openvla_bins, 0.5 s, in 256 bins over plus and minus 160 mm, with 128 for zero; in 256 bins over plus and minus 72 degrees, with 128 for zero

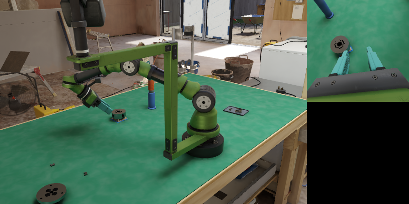R -217 33 1302, 68 55 49, 36 33 -87, 47. Camera 596, -3 -93 -37

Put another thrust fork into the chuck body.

92 155 57 121 145 183 143
